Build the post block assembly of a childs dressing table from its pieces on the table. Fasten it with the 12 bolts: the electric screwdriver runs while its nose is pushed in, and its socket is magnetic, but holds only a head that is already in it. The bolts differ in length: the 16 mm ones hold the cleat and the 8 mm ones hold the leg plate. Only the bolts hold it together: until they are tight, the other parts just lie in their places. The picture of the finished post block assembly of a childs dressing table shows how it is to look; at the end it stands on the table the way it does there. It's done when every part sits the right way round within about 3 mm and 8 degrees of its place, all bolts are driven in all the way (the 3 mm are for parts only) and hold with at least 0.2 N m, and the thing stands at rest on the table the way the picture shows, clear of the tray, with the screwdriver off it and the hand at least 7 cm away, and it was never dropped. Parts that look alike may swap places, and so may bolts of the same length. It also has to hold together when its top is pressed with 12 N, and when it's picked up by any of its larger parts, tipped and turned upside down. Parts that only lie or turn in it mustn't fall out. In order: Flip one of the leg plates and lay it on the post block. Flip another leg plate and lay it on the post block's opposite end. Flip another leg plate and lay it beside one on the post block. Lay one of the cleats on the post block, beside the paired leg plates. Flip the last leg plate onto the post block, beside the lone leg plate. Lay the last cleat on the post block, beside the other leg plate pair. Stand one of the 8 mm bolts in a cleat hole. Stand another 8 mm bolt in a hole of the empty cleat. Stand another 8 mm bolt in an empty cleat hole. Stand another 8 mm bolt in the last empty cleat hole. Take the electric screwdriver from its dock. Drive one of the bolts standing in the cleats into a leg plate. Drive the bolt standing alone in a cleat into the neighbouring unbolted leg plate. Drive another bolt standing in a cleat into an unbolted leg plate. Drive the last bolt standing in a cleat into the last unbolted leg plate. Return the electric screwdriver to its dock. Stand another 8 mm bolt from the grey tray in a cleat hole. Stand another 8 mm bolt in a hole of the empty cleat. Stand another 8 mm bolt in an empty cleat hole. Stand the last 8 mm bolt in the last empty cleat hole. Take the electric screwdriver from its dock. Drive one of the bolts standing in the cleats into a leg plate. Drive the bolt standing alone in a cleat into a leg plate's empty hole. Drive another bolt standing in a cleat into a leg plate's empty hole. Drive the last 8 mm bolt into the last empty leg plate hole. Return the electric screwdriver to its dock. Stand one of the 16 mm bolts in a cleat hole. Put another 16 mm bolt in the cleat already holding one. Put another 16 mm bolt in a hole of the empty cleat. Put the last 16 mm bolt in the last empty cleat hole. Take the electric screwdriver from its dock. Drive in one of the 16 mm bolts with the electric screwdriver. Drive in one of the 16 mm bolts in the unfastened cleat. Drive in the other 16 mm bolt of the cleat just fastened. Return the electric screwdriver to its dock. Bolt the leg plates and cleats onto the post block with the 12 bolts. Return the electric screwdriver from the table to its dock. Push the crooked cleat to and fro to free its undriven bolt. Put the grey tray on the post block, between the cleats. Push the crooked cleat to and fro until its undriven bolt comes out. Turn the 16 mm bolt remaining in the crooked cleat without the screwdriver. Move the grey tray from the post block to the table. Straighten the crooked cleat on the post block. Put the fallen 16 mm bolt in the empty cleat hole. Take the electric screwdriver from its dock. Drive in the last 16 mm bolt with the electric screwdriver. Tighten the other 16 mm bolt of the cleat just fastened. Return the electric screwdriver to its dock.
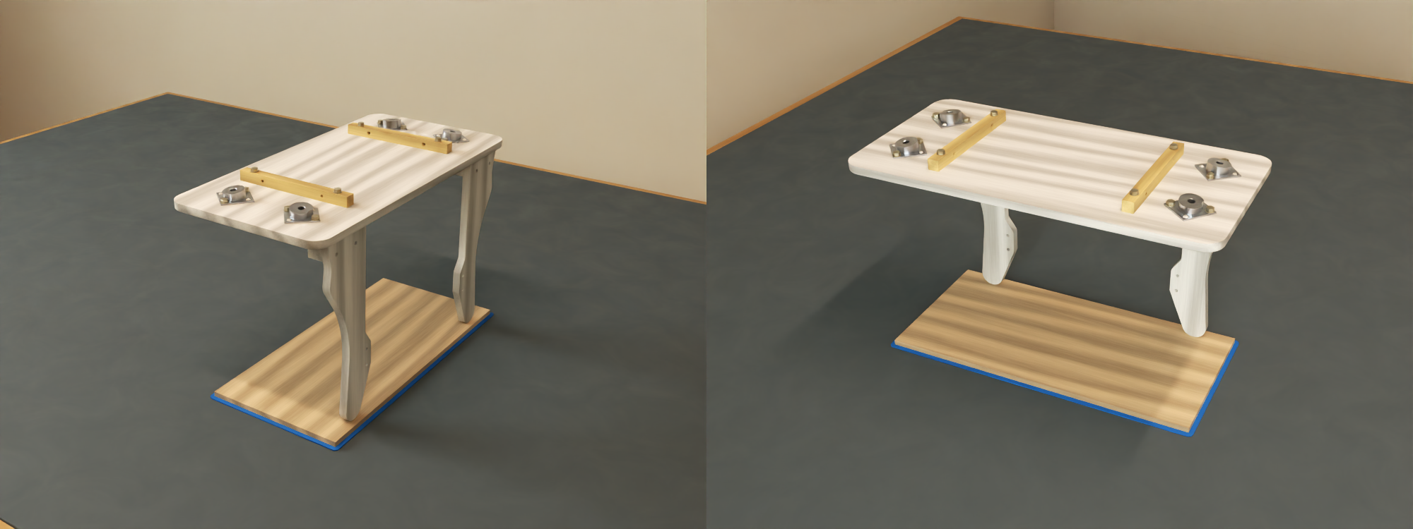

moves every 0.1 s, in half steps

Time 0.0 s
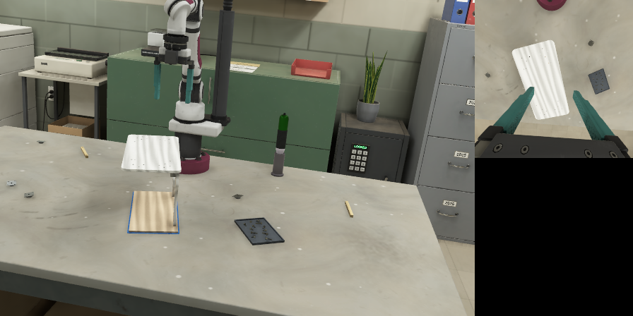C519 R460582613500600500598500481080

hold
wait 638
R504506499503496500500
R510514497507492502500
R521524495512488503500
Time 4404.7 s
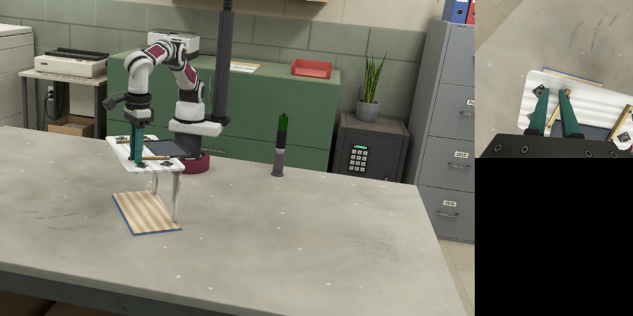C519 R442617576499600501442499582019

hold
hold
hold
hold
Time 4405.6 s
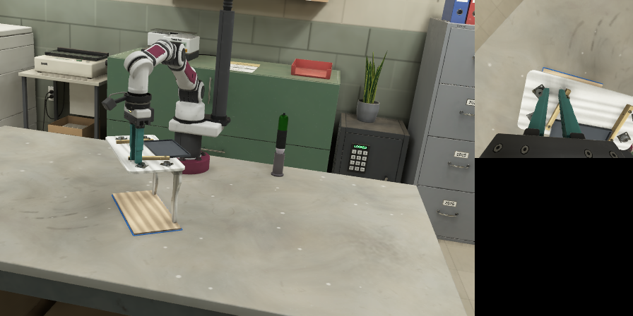C519 R442617576499600501442499582019

hold
hold
hold
hold
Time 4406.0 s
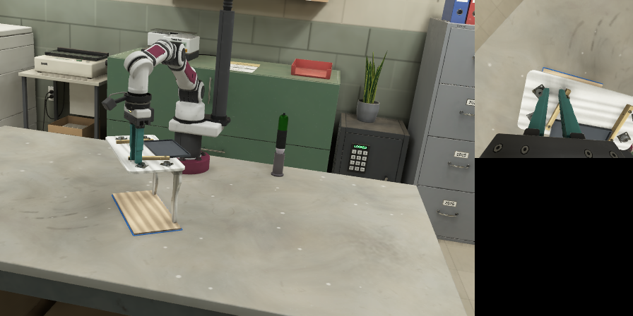C519 R442617576499600501442499582019

hold
hold
hold
hold
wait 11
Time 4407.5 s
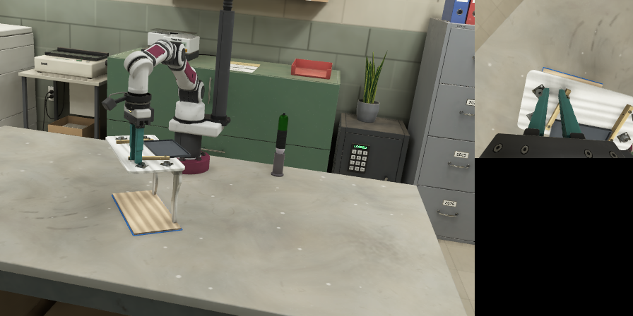C519 R442617576499600501442499582019

hold
hold
hold
hold
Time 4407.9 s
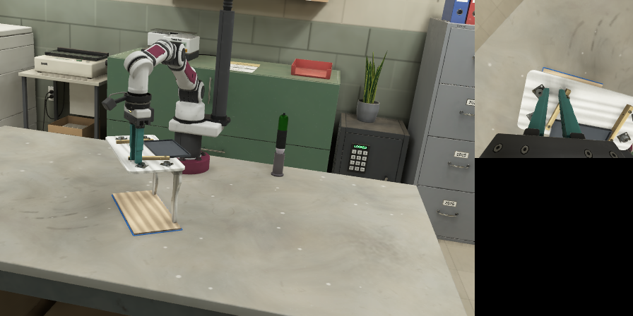C519 R442617576499600501442499582019

hold
hold
hold
R497500500500498500490
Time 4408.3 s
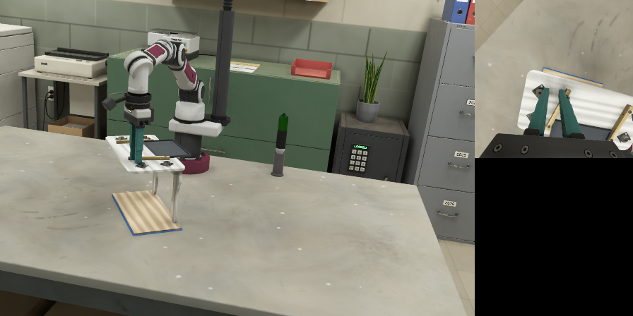C519 R442617576499600501442499582019

hold
hold
R500500500500498500500
hold
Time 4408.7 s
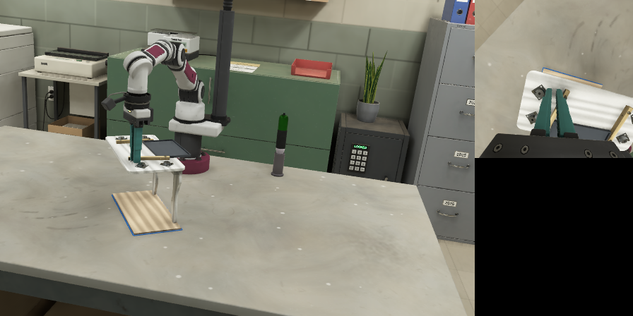C519 R441617576499600501441499581008

R500492500
R500484500
R500480500
R500480500500502500500
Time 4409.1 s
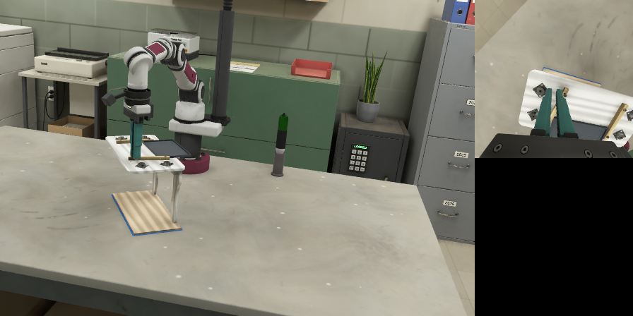C519 R441614576499600501441499581008

R498488501500516500500
R500496500500532500500
R509498496500528500500
R516498491500514500540
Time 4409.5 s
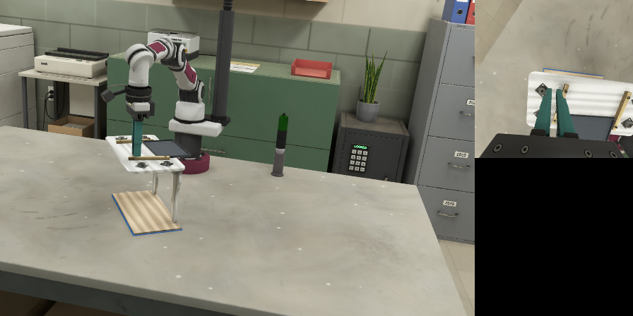C519 R442612576499600501456499590008

R511498492500502500540
R505500496500500500540
R502500499500500500540
R500500500500500500540
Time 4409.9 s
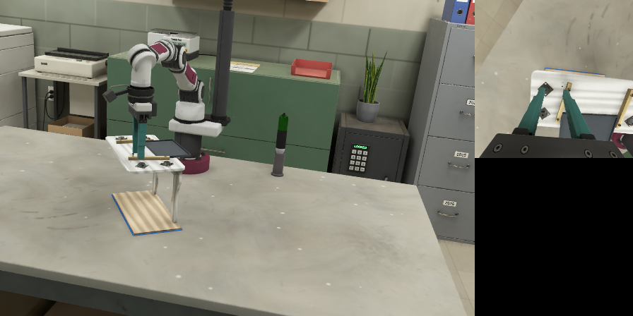C519 R444612575499600501456499590044

R500500500500500500540
R500500500500500500532
hold
hold
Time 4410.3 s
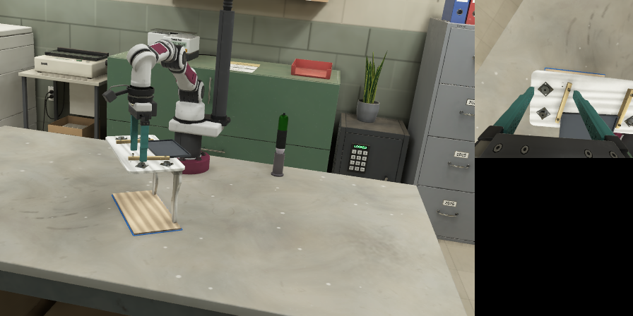C519 R444612575499600501456499590080

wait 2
R500508500
R500518500
R500522500
R500520500
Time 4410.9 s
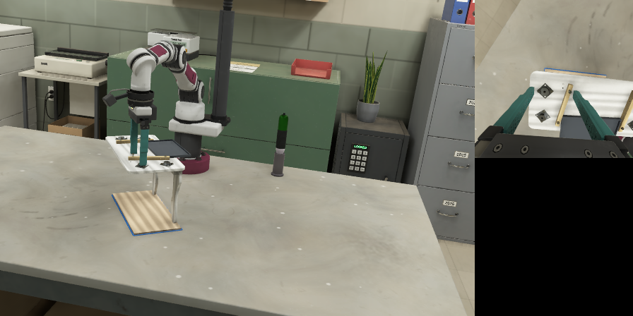C519 R444615575499600501456499590080

R498514501
R498510501
hold
hold
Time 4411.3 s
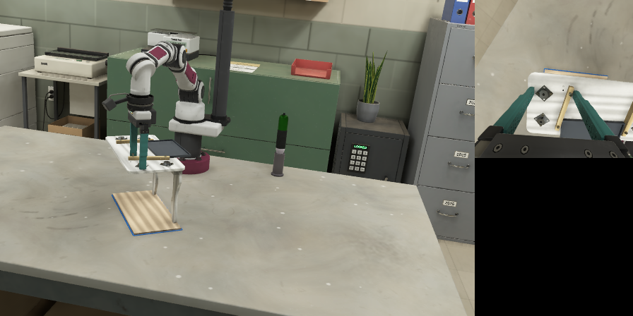C519 R443618575499600501456499590080

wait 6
R500500500500500500492
hold
hold
hold
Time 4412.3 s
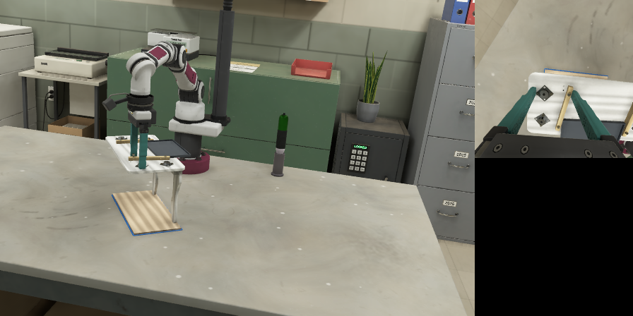C519 R443618575499600501456499590072

R498500501500500500483
R500500500
hold
R498502501
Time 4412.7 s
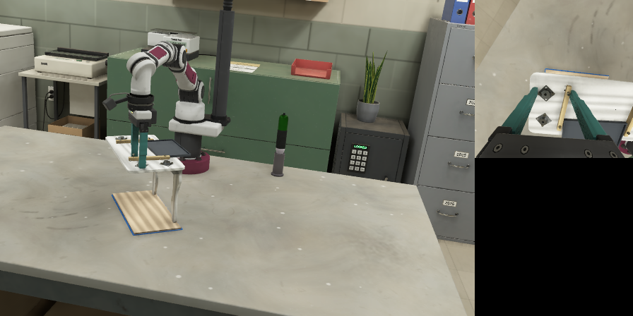C519 R444617575500600500457500590065

R500502500
hold
R500500500
hold
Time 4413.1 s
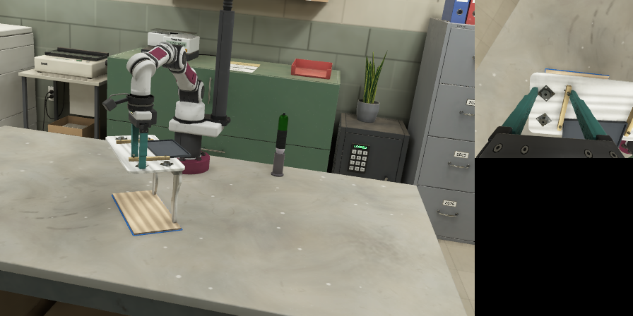C519 R444618574500600500457500590065

hold
hold
hold
hold
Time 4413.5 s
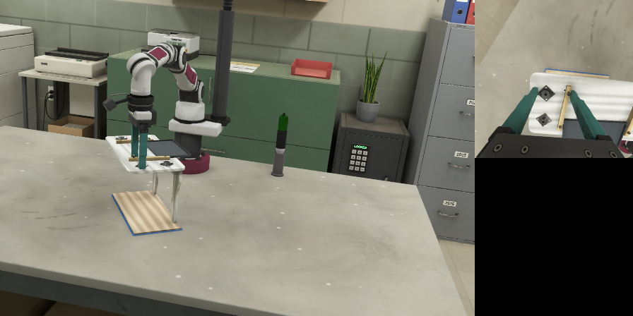C519 R444618574500600500457500590065

hold
hold
hold
hold
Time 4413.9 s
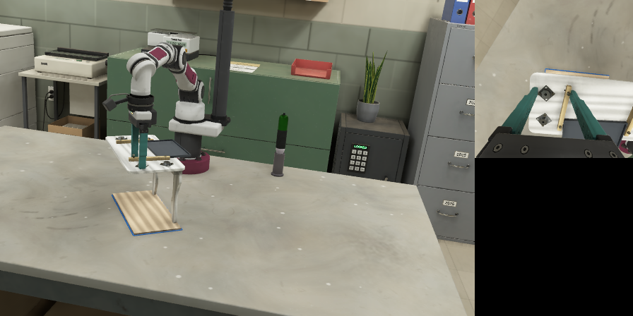C519 R444618574499600500457499590065

hold
hold
R500500500501498502514
R500500500501498502511
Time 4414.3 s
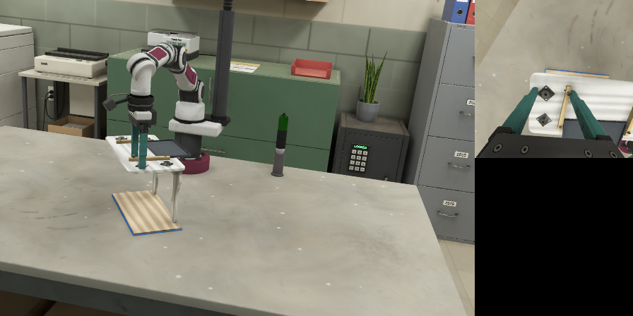C519 R444618574499600500457499590065

hold
hold
R500496500
R500486500
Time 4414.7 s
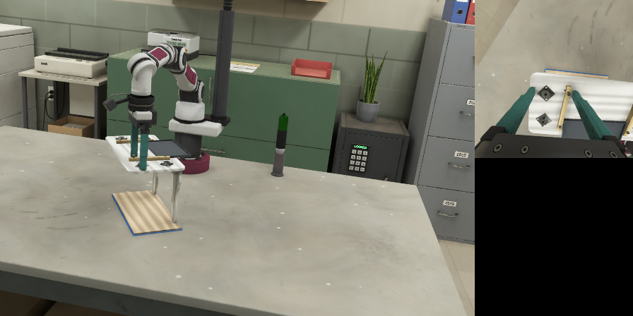C519 R444618574499600501456499590076

R500478500
R499476498
R499482498500520500500
R500490500500562500500
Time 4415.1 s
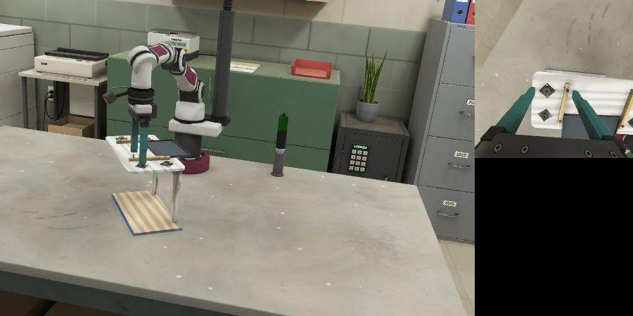C519 R444613574499600501461499592076

R502496499500598500484
R500498500500610500500
R500500500500612500500
R500500500500612500500
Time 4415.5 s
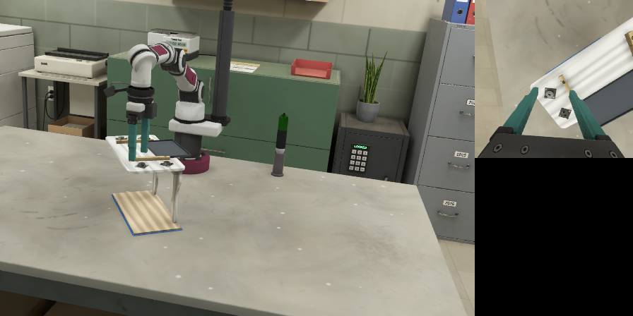C519 R444612574499600501524499597063

R507500512500594500500
R515500541500560500500
R524498567500532500500
R531500582500522500500
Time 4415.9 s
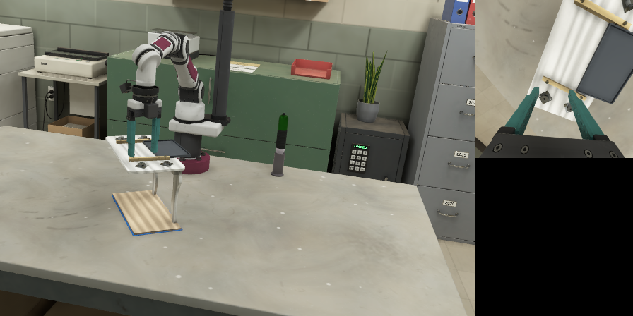C519 R446612582499600500575500567060

R533502588502522499500
R533500588502522499500
R534498587502522499500
R534498587503522500500
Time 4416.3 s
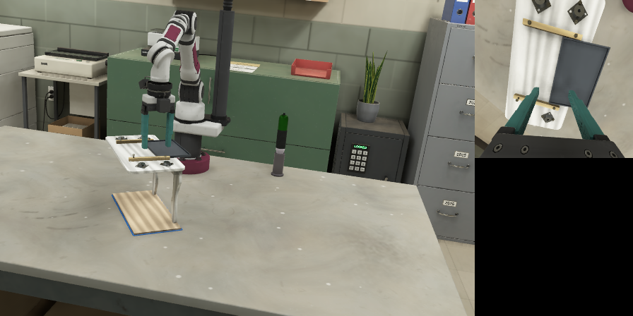C519 R453613600500600499584501554060

R531498579504520499500
R519498548
R506502518
R501510502502500499500
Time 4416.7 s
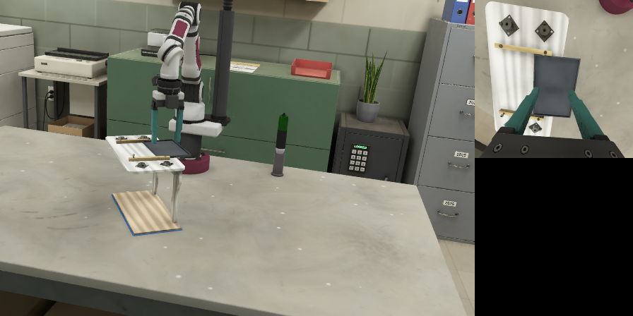C519 R457613611500600500589500546060

R500518500
R500518500
R502514499
R502512499
